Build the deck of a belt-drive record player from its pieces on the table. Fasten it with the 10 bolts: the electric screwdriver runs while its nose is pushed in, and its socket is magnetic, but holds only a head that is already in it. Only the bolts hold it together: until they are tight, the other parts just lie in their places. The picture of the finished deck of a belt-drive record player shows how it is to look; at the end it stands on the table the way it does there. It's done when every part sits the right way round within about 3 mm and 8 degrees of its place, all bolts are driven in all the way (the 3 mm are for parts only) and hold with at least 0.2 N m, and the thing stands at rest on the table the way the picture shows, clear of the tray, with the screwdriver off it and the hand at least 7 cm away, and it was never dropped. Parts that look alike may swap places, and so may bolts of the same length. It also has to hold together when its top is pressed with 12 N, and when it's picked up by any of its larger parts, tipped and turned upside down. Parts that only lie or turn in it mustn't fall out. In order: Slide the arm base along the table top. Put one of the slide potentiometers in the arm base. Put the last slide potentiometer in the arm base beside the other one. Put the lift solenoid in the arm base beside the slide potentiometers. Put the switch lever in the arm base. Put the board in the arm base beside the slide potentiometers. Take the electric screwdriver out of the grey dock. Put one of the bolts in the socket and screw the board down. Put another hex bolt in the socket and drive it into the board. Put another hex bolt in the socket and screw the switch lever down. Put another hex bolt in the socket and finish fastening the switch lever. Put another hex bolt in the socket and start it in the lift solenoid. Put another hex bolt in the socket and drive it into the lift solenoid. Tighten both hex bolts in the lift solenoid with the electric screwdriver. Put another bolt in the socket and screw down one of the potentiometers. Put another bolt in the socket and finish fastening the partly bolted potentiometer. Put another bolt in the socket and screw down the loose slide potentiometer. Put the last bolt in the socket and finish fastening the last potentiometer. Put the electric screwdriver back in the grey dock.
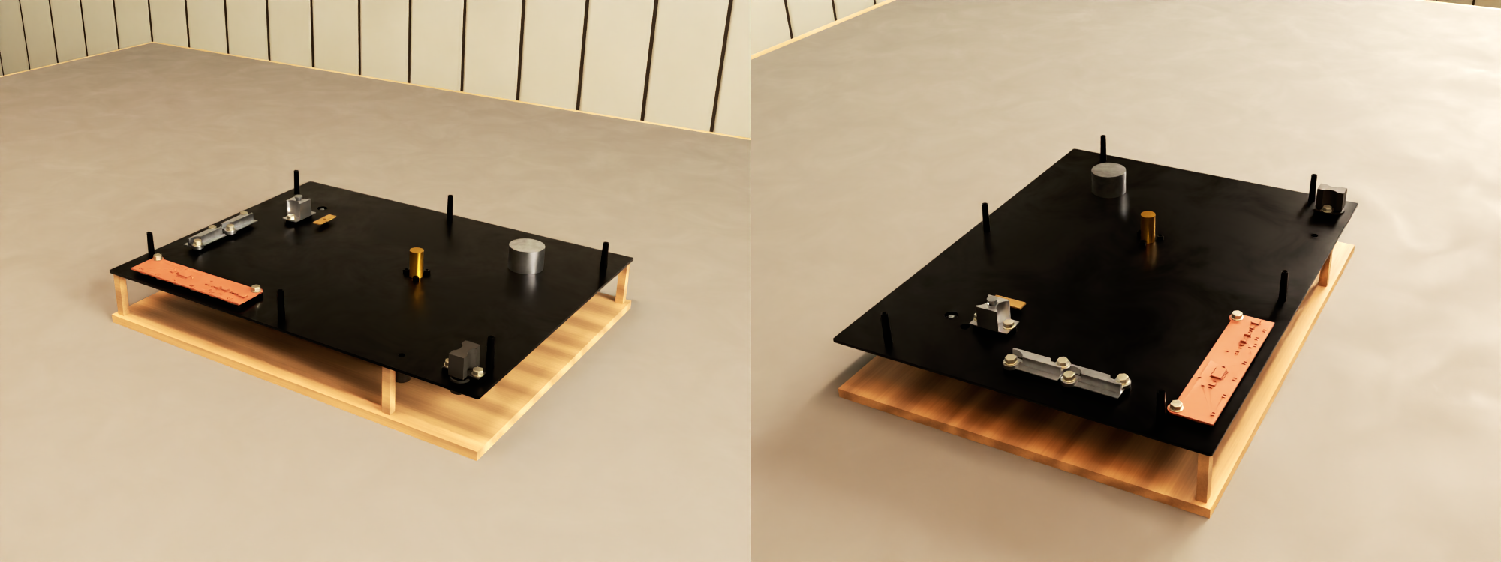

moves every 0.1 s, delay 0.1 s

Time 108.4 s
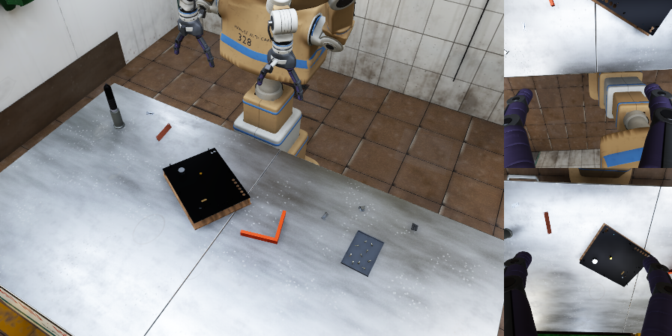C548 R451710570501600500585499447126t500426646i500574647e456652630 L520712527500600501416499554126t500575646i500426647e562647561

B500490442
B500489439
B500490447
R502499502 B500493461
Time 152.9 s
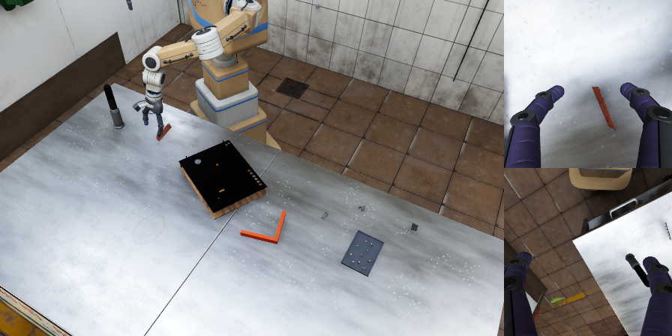C548 R373710671501600499551499414126t500426646i500574647e406651720 L401790571484598491425494566051t500541651i500473651e460701577

L486499550506476497500t500484493i500513491
L486499551505476497500t500485493i500510492
L487499550505476496500t500513499i500477499e469500526
Re499502497 L486498549505476496500t500516495i500473497e468495531
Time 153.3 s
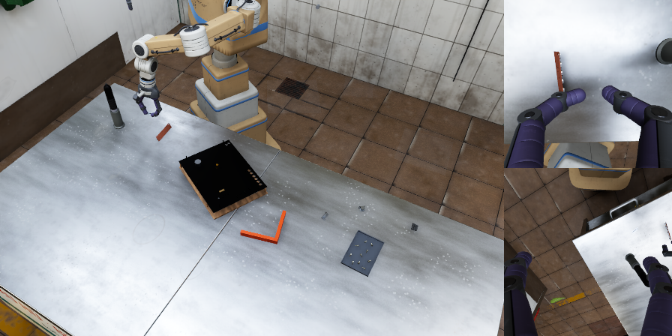C548 R373710671501600499551499414126t500426646i500574647e406652720 L395791592491599495407494536013t500521643i500491640e448702586

L485497546504476496500t500509492i500487490e470495533
Re497500498 L486499543504478496500t500498487i500494490
L489504538503481496500t500497493i500496495e477504531
Re497498499 L493506525502487498500t500502499i500497498
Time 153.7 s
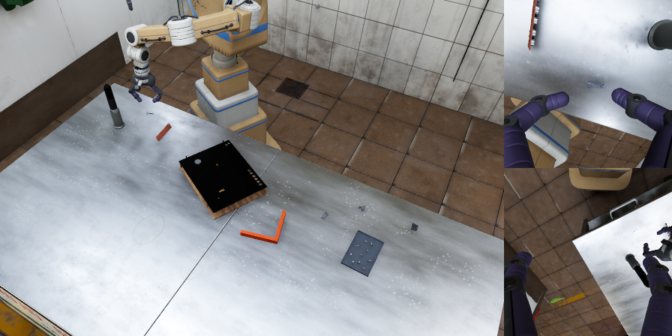C548 R373710671501600499551499414126t500426646i500574647e407652719 L389791611498600499400499502044t500532633i500471632e437701599

L498510511501494499500t500503501
L499505504t500499497
Lt500498499i500502499
Lt500496499i500506498
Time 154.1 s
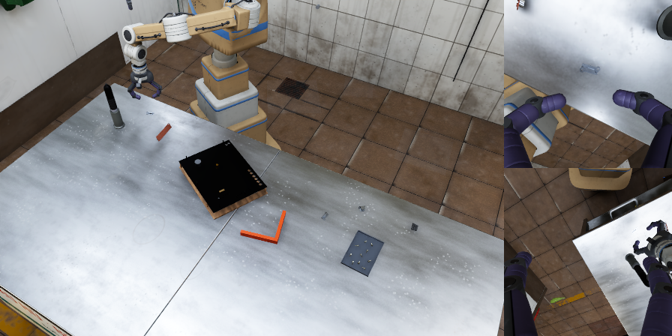C548 R373710671501600499551499414126t500426646i500574647e406651720 L388794616500600500400500494047t500533631i500469631e436703602

Lt500495499i500509497
Lt500499499i500498501
Lt500501499
hold
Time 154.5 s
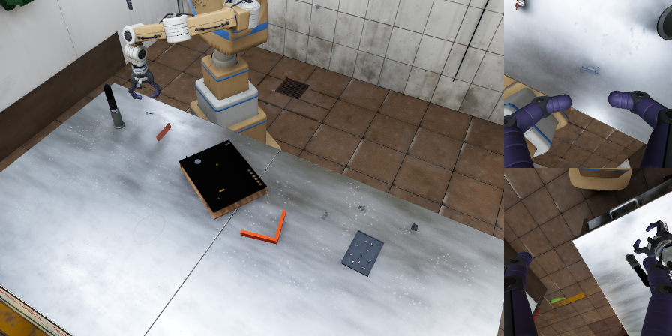C548 R373710671501600499551499414126t500426646i500574647e406651720 L388794616500600500400500494037t500529631i500475629e436703602

hold
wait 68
Lt500501500i500501500
L501503500i500503499
L500511500500499500500t500498500i500506498
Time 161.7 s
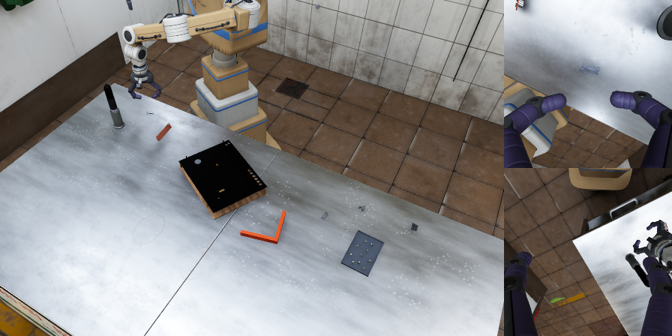C548 R373710671501600499551499414126t500426646i500574647e406651720 L388795616500600500400500494045t500532630i500470631e436703602

L499520500t500493498i500512496
L498529501500499500500t500488495i500518492
L499531500t500491497i500511497
L500529500t500503502i500492504
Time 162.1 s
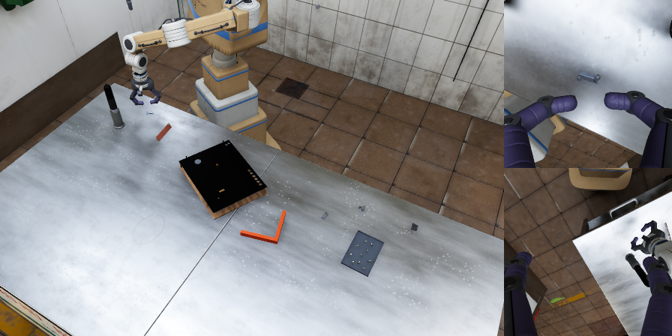C548 R373710671501600499551499414126t500426646i500574647e406651720 L387806615501600501400501493018t500521627i500486624e434711605

L500522500i500487506
L501514500
L501507500
hold
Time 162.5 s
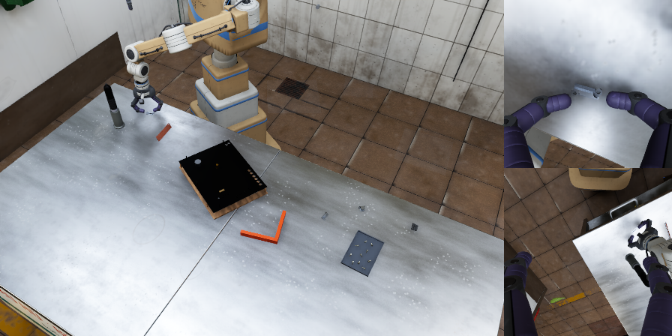C548 R373710671501600499551499414126t500426646i500574647e406651720 L387814615500600500400500493037t500528630i500474630e433716607

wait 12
L502499501
hold
L503498501
hold
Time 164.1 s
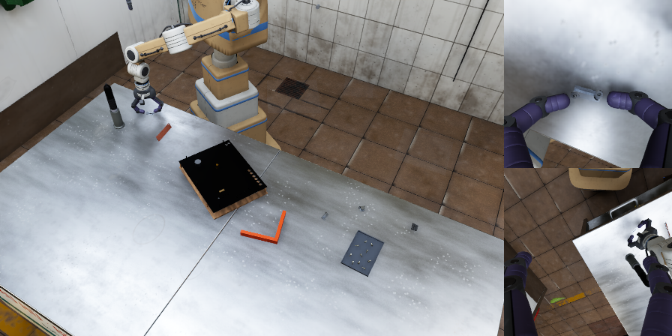C548 R373710671501600499551499414126t500426646i500574647e406651720 L387814615500600500400500493038t500528630i500473630e433716606

hold
hold
hold
L501499501
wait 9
L501499501
L501501501
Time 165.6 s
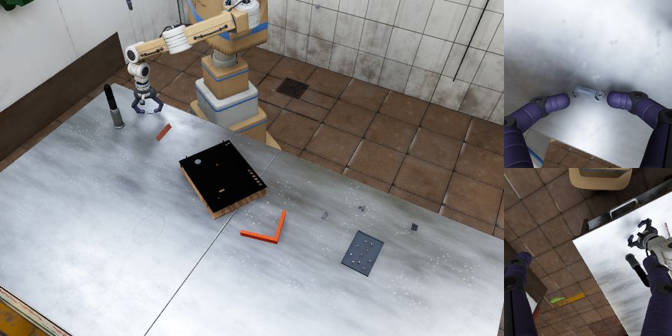C548 R373710671501600499551499414126t500426646i500574647e406651720 L387814615500600500400500493038t500528630i500473630e433716606

hold
L501501501
hold
L501501501
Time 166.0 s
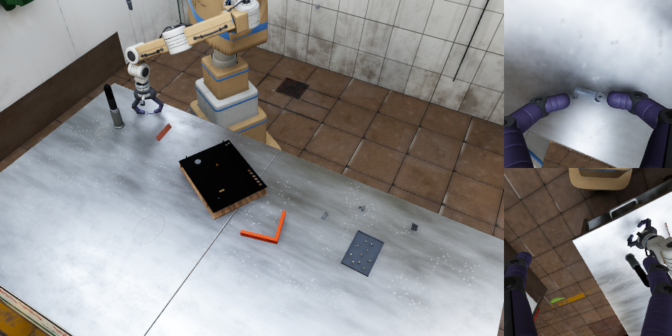C548 R373710671501600499551499414126t500426646i500574647e406651720 L387815615500600500400500493038t500528630i500473630e433717607

L501501501
L501498501
hold
hold
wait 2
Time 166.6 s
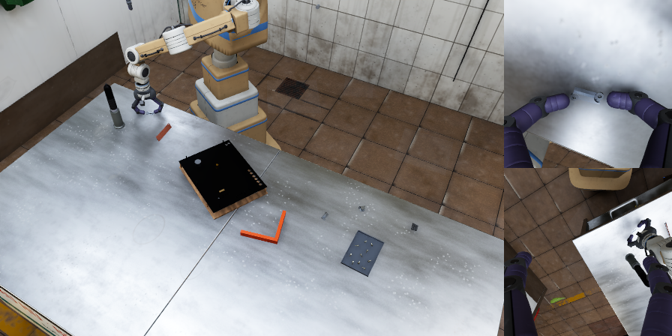C548 R373710671501600499551499414126t500426646i500574647e406651720 L387815615500600500400500493038t500528630i500473630e433717607

hold
hold
hold
hold
hold
hold
hold
hold
hold
hold
hold
hold
L502498501
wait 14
Lt500493500i500505500
hold
Lt500494500i500505500
Lt500501500i500502500
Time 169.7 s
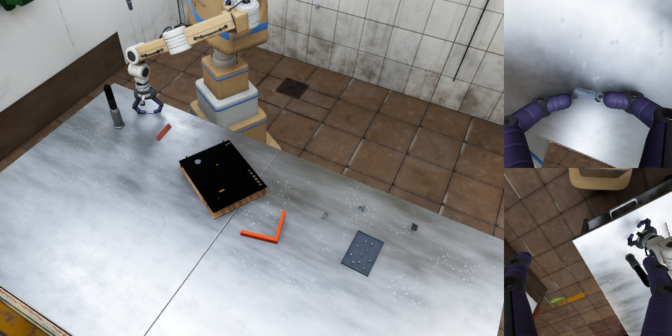C548 R373710671501600499551499414126t500426646i500574647e406651720 L387815615500600500400500493030t500523630i500476631e433717607

Lt500501499i500503499
Lt500499498i500506497
Lt500497498i500507497
Lt500495498i500507497
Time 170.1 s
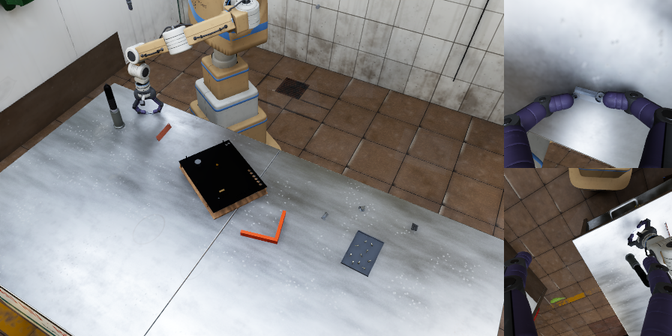C548 R373710671501600499551499414126t500426646i500574647e406651720 L387815615500600500400500493029t500524630i500478630e433717607

Li500507498
hold
hold
hold
